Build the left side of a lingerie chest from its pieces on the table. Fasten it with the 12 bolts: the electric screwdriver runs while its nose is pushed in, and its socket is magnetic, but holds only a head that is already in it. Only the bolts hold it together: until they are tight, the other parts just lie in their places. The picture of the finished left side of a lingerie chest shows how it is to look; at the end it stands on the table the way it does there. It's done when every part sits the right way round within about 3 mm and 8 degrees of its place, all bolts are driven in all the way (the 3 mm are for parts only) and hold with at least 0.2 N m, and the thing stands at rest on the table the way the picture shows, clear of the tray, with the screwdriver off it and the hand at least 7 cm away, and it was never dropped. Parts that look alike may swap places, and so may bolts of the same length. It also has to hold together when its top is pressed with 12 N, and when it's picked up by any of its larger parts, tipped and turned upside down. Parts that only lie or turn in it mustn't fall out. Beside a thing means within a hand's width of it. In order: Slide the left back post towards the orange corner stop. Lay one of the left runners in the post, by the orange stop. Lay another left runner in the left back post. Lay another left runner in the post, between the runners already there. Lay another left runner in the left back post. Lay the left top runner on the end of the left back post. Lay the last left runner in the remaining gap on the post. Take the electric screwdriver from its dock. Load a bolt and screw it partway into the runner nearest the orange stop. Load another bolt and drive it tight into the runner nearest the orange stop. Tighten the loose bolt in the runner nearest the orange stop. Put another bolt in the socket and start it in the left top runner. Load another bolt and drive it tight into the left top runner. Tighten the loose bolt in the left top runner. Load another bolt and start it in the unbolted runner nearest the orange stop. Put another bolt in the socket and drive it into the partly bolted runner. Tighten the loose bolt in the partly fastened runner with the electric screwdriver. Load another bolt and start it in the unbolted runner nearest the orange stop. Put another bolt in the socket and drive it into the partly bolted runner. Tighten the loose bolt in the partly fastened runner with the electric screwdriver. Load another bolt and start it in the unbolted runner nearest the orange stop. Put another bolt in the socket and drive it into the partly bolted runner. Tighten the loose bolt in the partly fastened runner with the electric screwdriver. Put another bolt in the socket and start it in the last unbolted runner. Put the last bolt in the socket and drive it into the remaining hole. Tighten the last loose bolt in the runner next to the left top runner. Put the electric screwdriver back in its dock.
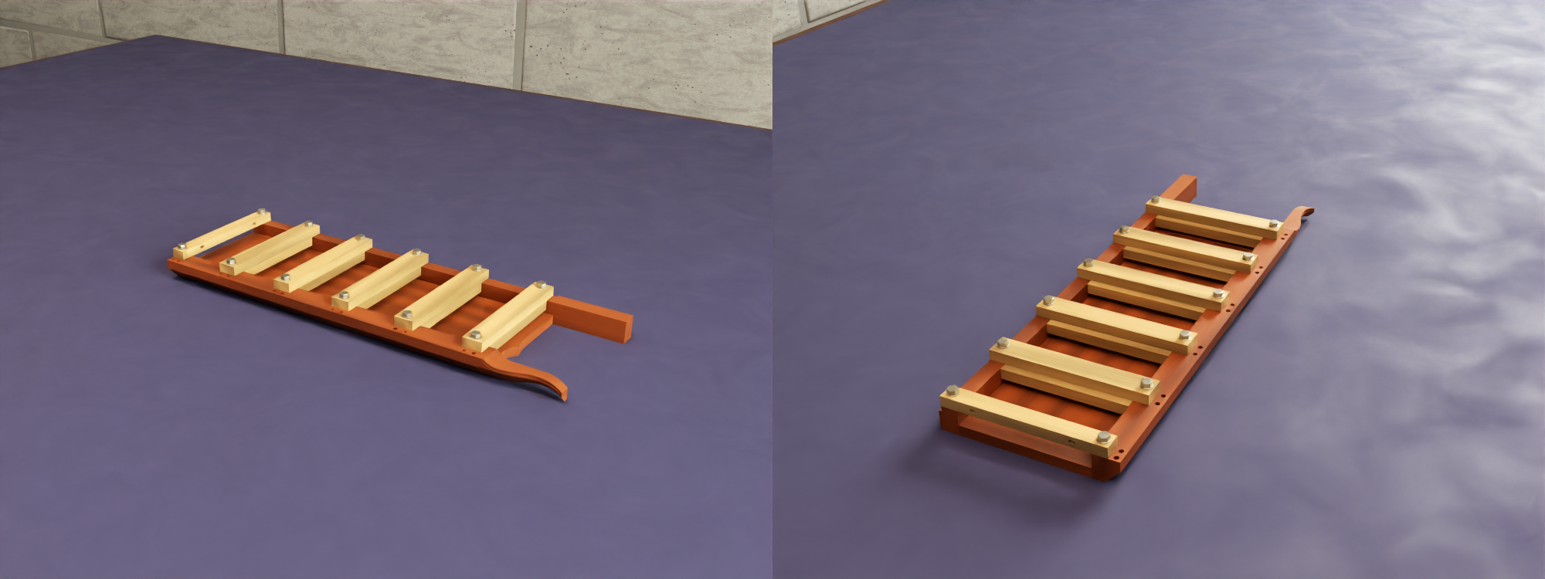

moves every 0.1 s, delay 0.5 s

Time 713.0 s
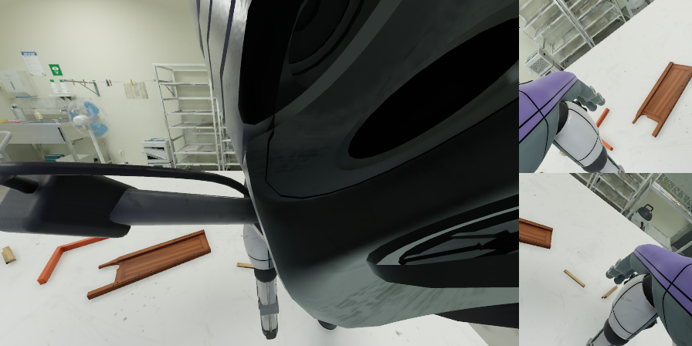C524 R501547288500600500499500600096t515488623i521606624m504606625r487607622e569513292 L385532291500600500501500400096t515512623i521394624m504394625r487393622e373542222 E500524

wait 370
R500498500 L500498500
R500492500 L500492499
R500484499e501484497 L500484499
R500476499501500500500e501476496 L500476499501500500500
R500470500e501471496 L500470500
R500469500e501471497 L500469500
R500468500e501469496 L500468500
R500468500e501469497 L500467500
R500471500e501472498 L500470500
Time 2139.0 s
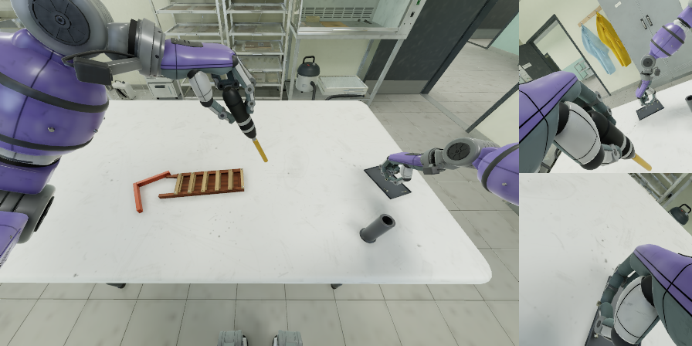C550 R607619345500600491477508597000t518538606i520550608m507543570r490541562e619542256 L491544325540591510415541466022t516475624i524438625m506439626r490457556e405558281 E500550

R458495498505507516500
R463494497506506516500
R464496495506505516500
R468498494505505516500
R469499494505504516500
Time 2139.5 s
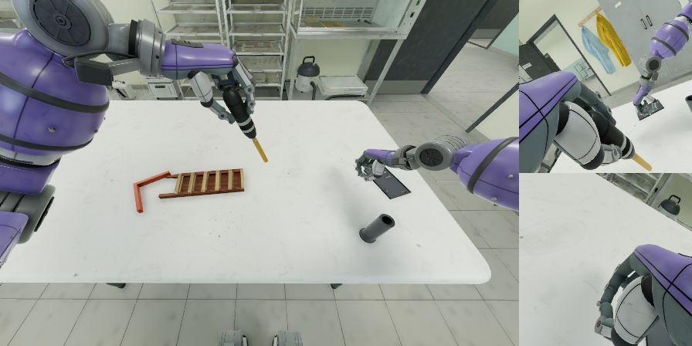C550 R580614344478598496492502600000t518538606i520550608m507543570r490541562e620542256 L491544326540591510415541466022t516475624i524438625m506439626r490457556e404558281 E500550

R469499494506504517500
R470500495506504516500
R470501495506504516500
R470501495506503517500
R472500494506503517500
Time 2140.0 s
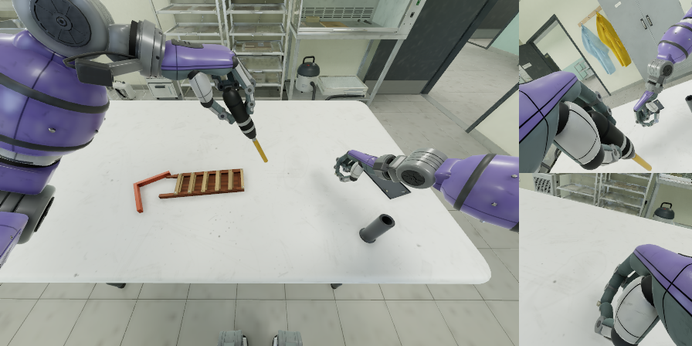C550 R562612342455589507501492600000t518538606i520550608m507543570r490541562e620545254 L491544326540591510415541466022t516475624i524438625m506439626r490457556e404558281 E500550

R472500494506503516500
R473501494506503516500t501501499
R473501494506503517500
R473501495505503517500
R473501496505502517500
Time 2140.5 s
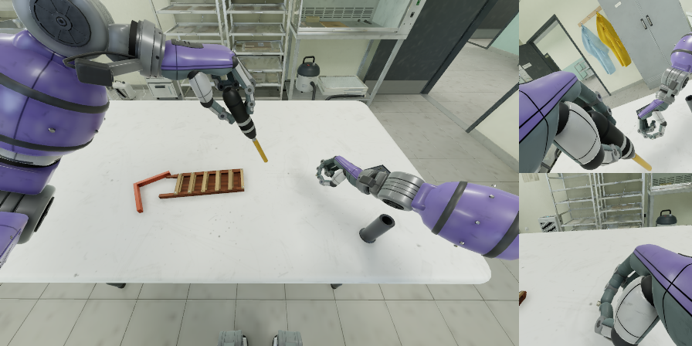C550 R544611340430569520512483598000t518538606i520550608m507543570r490541562e616562248 L491544326540591510415541466022t516475624i524438625m506439626r490457556e404558281 E500550

R475500497506502516500
R477500497506502515500
R478499496505502514500
R480498497504501513500
R482498497503501511500
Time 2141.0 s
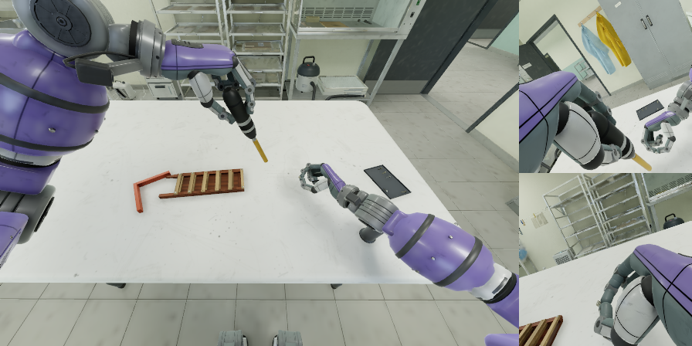C550 R529609337415544529522479595000t518538606i520550608m507543570r490541562e604583238 L491544325540591510415541466022t516475624i524438625m506439626r490457556e404558281 E500550

R485498498503501508500
R489499498502501506500
hold
hold
hold
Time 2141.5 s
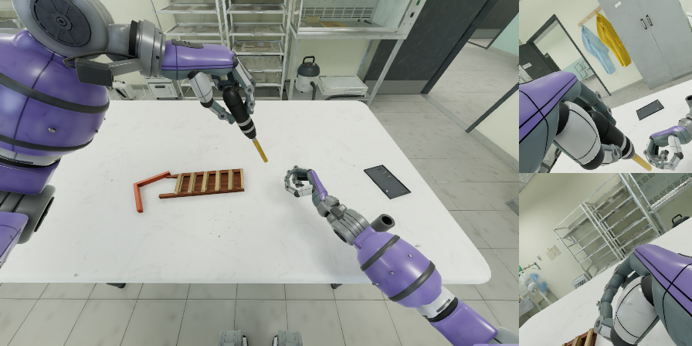C550 R517608336408519534530477593000t518538606i520550608m507543570r490541562e589596233 L491544326540591510415541466022t516475624i524438625m506439626r490457556e404558281 E500550

hold
hold
Lt500478494
hold
Rt500501500
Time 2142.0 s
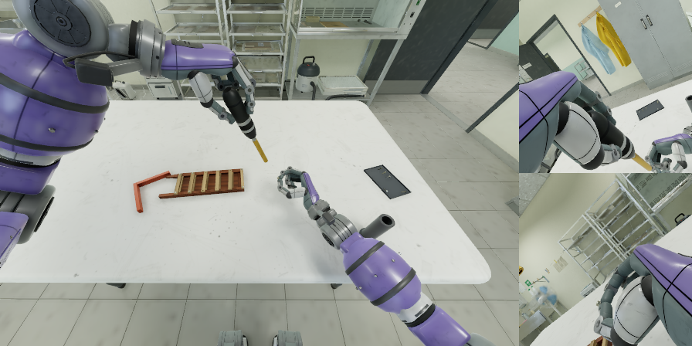C550 R514607335407511535532478592000t518538606i520550608m507543570r490541562e585598232 L491544326540591510415541466022t516475624i524438625m506439626r490457556e404558281 E500550

hold
Lt502477493
hold
hold
hold
hold
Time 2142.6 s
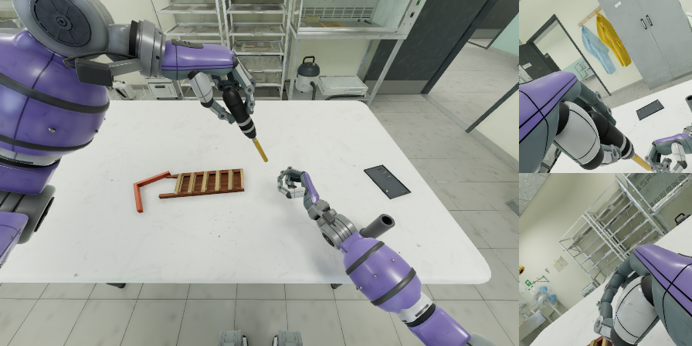C550 R514607335407511535532478592000t518538606i520550608m507543570r490541562e585598232 L491544326540591510415541466022t514475624i524438625m506439626r490457556e404558281 E500550

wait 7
Lt503478494
hold
hold
hold
R500501500500500499500 L502504500
R500502499499501496500 L505514502
R500504498498503492500 L508523503t501477493
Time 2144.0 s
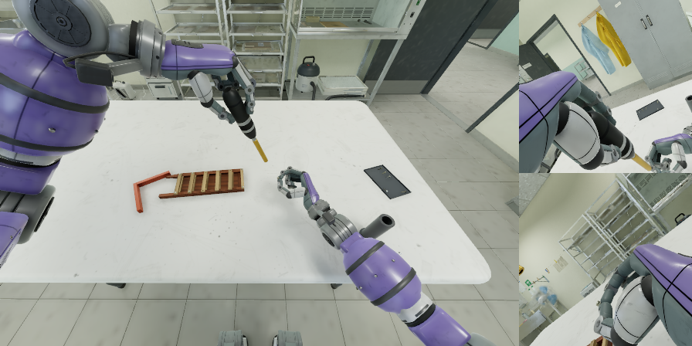C550 R514607335407511535532478592000t518538606i520550608m507543570r490541562e585598232 L491544326540591510415541466022t515475624i524438625m506439626r490457556e404558281 E500550

R500505498498505490500 L511528504
R500506498497505488500 L513530503
R500506497497505487500 L513529503
R500504498497505488500t500502499e496503494 L511527502
R499502498498504490500 L507521502
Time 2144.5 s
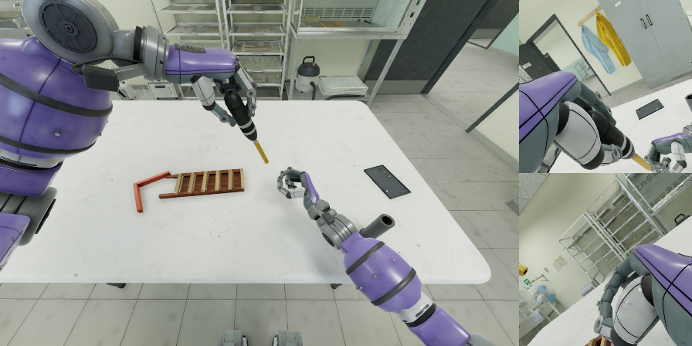C550 R514608335408515536532477592000t518538606i520550608m507543570r490541562e585598230 L492548326540591510415541466022t516475624i524438625m506439626r490457556e405561280 E500550

R498499499498503492500 L504514502
R497494499499502495500
R498493499 L500501500
R499496499500501499500
hold
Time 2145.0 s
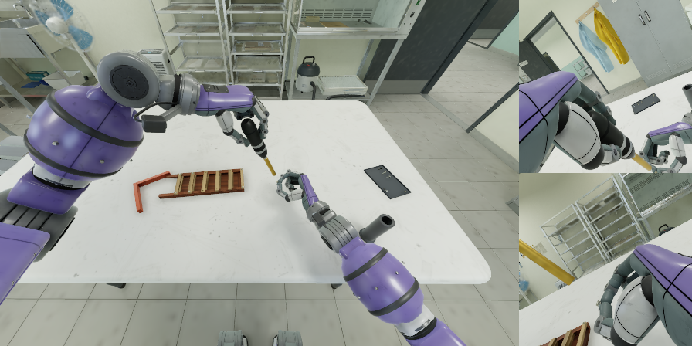C550 R514611334416534542535475590000t518538606i520550608m507543570r490541562e582600227 L498562328540591510415541466022t515475624i524438625m506439626r490457556e408567278 E500550

hold
hold
hold
hold
hold
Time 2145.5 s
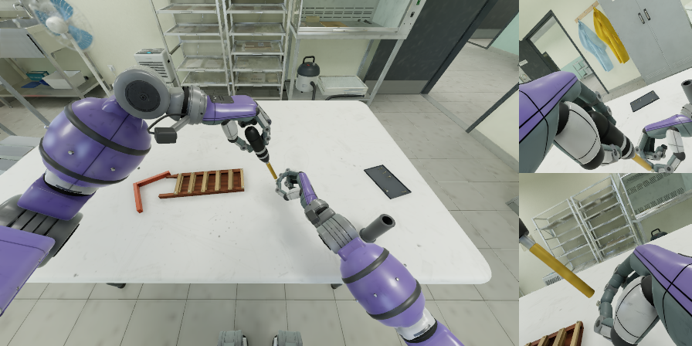C550 R514610334420541545536473589000t518538606i520550608m507543570r490541562e582600226 L499565328540591510415541466022t515475624i524438625m506439626r490457556e408569278 E500550

hold
hold
hold
hold
hold
hold
hold
Rt499502499
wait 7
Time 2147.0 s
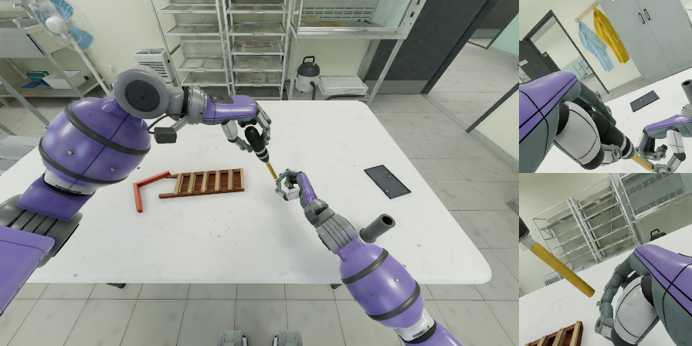C550 R513610334421541545536473589000t517538606i520550608m507543570r490541562e581601226 L499565328540591510415541466022t515475624i524438625m506439626r490457556e408569278 E500550

Rt501501500
hold
hold
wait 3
Rt500502499
hold
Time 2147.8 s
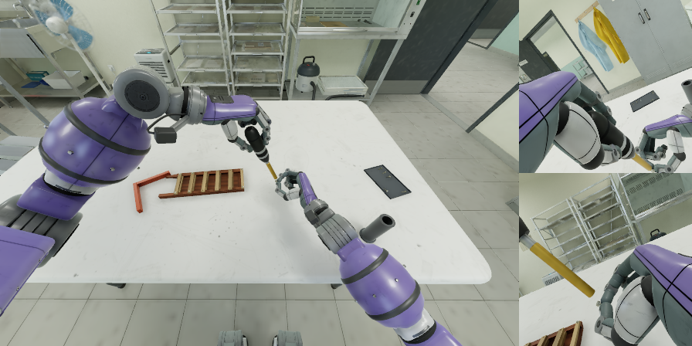C550 R513610334421541545536473589000t518538606i520550608m507543570r490541562e581601226 L499565328540591510415541466022t515475624i524438625m506439626r490457556e408569278 E500550

hold
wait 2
R500499500498502500500
R500497500495507498500
R500495500493509498500
R500494500
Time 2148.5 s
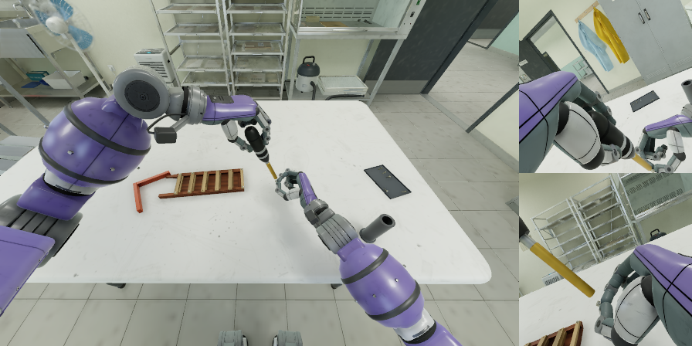C550 R513610334421541545536473589000t518538606i520550608m507543570r490541562e581601226 L499565328540591510415541466022t515475624i524438625m506439626r490457556e408569278 E500550

R500494500
hold
R500499500500501500500
hold
hold
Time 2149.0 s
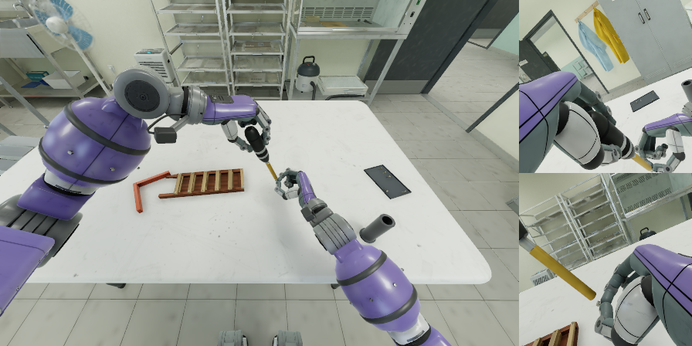C550 R514608334425546548544479587000t518538606i520550608m507543570r490541562e576602224 L498565328540591510415541466022t515475624i524438625m506439626r490457556e408569278 E500550

hold
hold
hold
hold
hold
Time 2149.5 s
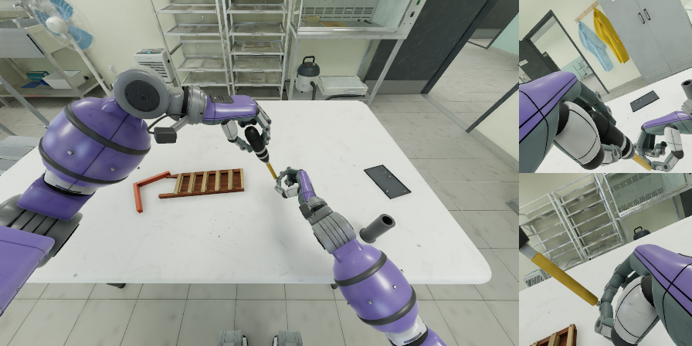C550 R514607334426546549545479587000t518538606i520550608m507543570r490541562e576603224 L499565328540591510415541466022t515475624i524438625m506439626r490457556e408569278 E500550

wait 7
R499500500501499500500
R499500500504497502500
R499500500505496503500
R499500499 Lt501478494
R498498499
R499498500
R500498500
R501498500
R501499499
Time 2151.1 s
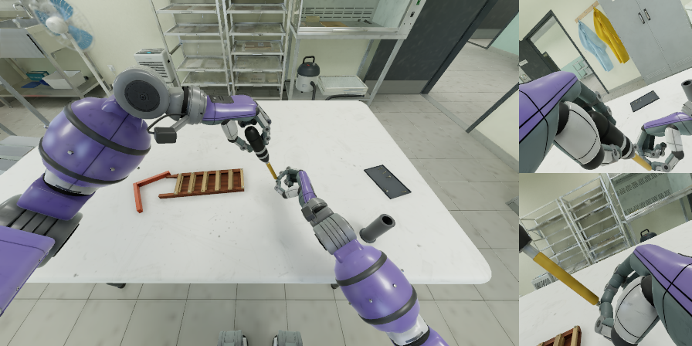C550 R513607334423542548542476588000t518538606i520550608m507543570r490541562e577602224 L499565328540591510415541466022t515475624i524438625m506439626r490457556e408569278 E500550

R500499499501500500500
R500500500
R500500500
hold
hold
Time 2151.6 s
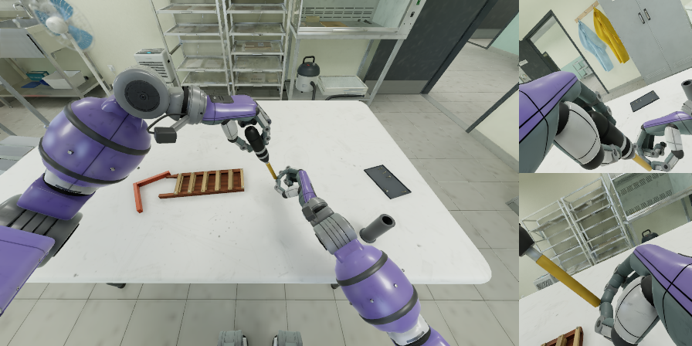C550 R513606334423542548542476588000t518538606i520550608m507543570r490541562e577602224 L499565328540591510415541466022t515475624i524438625m506439626r490457556e408569278 E500550

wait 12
R500500500500500502500
R500500500501499504500
R500501500502498508500
R500501500503497511500
R499502500504497513500
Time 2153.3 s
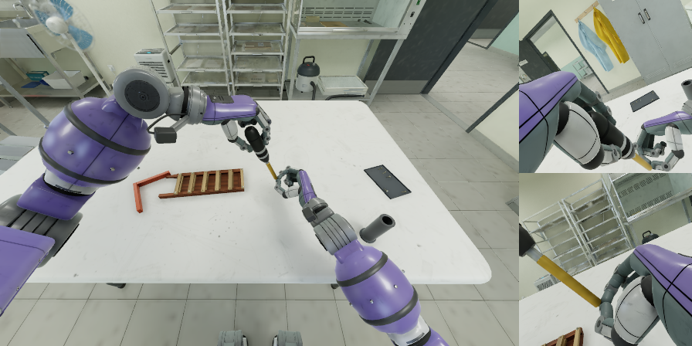C550 R513606334423541549542475587000t518538606i520550608m507543570r490541562e577602224 L499565328540591510415541466022t515475624i524438625m506439626r490457556e408569278 E500550

R498502501504497514500
R497501501504497514500
R497500501504497513500
R498500500503498509500t501501499
hold
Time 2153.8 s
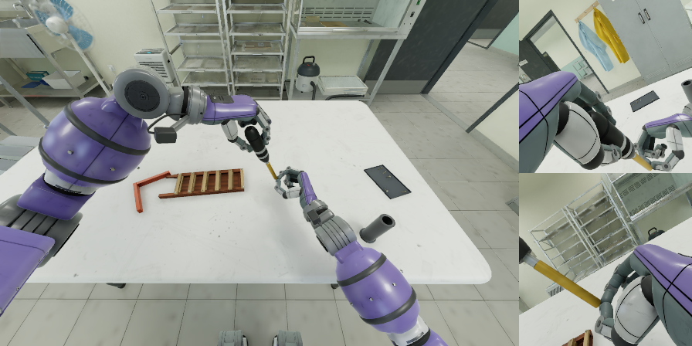C550 R513606334416527547542478588000t518538606i520550608m507543570r490541562e577602223 L499565328540591510415541466022t515475624i524438625m506439626r490457556e408569278 E500550

hold
hold
hold
hold
hold
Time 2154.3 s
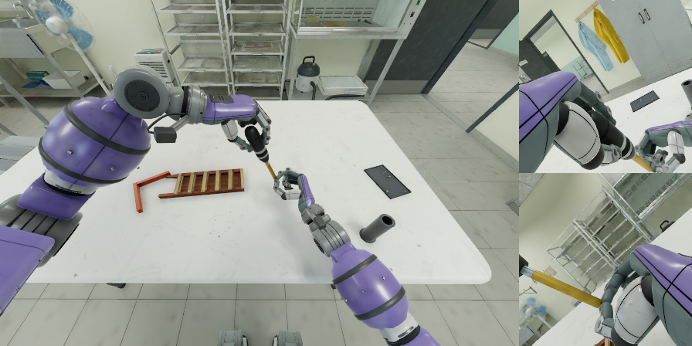C550 R511606334411509544542481589000t518538606i520550608m507543570r490541562e575603224 L499565328540591510415541466022t515475624i524438625m506439626r490457556e408569278 E500550

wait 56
Rt500501500
Rt500501500i500499500
Rt500499500i500501500
Rt500498500i500502500
Rt500497500i500503500
Rt500496500i500503500
Rt500493500i499511500m500500501r500500501
Rt500495500i499512500m500500503r500499503
Rt500499500i499511499r500499503
R500501500i498503500m499500503r500499503
Rt499497500i498502500
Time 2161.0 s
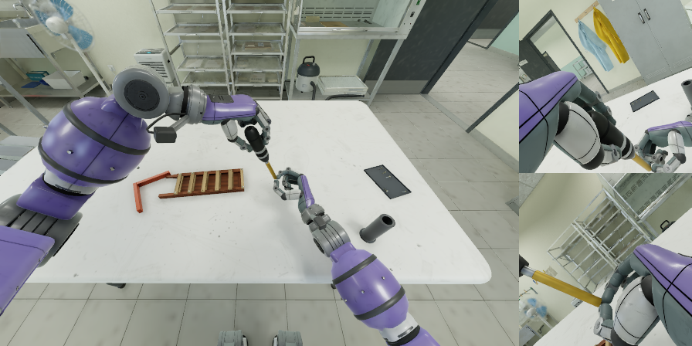C550 R511606334411509544542481589000t518535606i520553608m507543570r490541562e575603224 L499565328540591510415541466022t515475624i524438625m506439626r490457556e408569278 E500550

L499499501
R501500499t500497500i500501500m500500501 L499498501
R503500498 L498495500
R506500497 L497492499t502477493
R510499496 L497490499
